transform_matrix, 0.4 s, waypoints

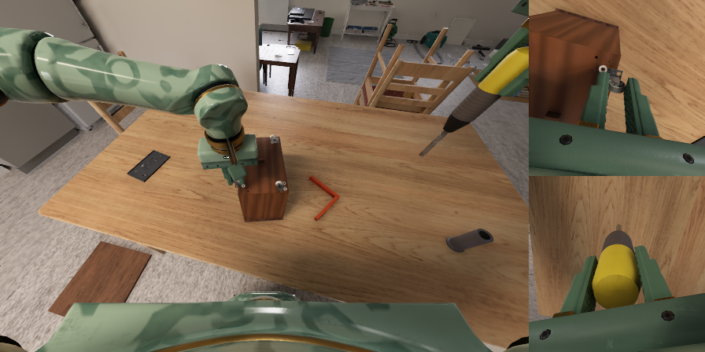R 447 -389 441, -1 9 -100, 99 13 0, 37. L 397 70 228, 0 0 -100, -11 99 0, 17. Base. Head 0 54. Camera 148 -1 584, 59 0 -81, 0 -100 0
right matrix: -0.132 0.991 -0.009 0.447 0.987 0.133 0.091 -0.389 0.091 0.003 -0.996 0.441; gripper: 0.037
left matrix: -0.994 -0.108 -0.003 0.397 -0.108 0.994 -0.002 0.070 0.003 -0.002 -1.000 0.228; gripper: 0.017
base: 0.000 0.000 0.000
head: 0.000 0.941

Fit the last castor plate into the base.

right matrix: -0.131 0.991 -0.013 0.447 0.987 0.132 0.090 -0.388 0.091 -0.001 -0.996 0.442; gripper: 0.000
left matrix: -0.998 -0.067 -0.005 0.396 -0.067 0.998 -0.005 0.058 0.006 -0.005 -1.000 0.215; gripper: 0.014
head: 0.000 0.939
